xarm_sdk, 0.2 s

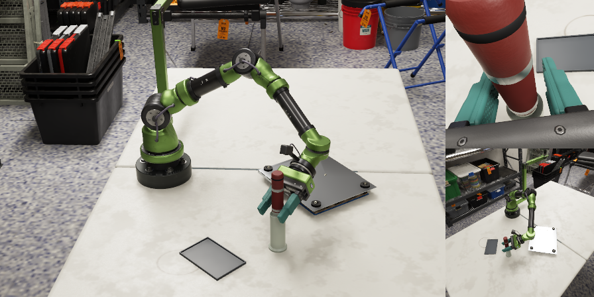R 351 -367 118, -50 -75 -44, -83 56 0, 50. Camera 422 -1718 1019, -12 87 -47, 99 11 -4
arm.set_servo_cartesian([351.3, -366.8, 118.2, 179.9, -64.0, -123.7])
arm.set_gripper_position(455)

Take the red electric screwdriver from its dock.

arm.set_servo_cartesian([351.3, -366.8, 118.2, 179.6, -64.0, -123.4])
arm.set_gripper_position(93)
